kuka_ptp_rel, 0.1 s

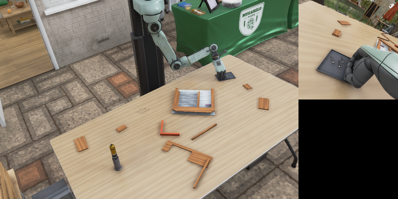R joints -76 17 95 -36 -102 85, 328 495 0, 1 18 -98, 96 -29 -4, 0, tips 22 48 128, 25 63 130, 8 52 87, -14 49 77. Torso joints 554. Base. Camera 1882 -682 1331, -74 24 -63, 37 92 -10

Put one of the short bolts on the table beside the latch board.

PTP_REL {A1 -0.04, A2 0.05, A3 -0.04, A4 -0.01, A5 -0.03, A6 0.02}
